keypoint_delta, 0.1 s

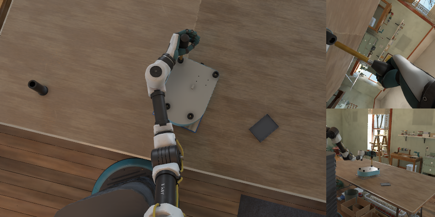R 128 1006 462, 95 17 28, -28 -1 96, 0, tips 16 43 122, 21 50 125, 5 44 122, -13 47 121, -27 60 109. Base. Camera 1259, 0 98 19, 100 0 0

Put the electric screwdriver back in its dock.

R500499500500501500500501500t505518493i497477487m500498498r500501500l502502500 B500500500
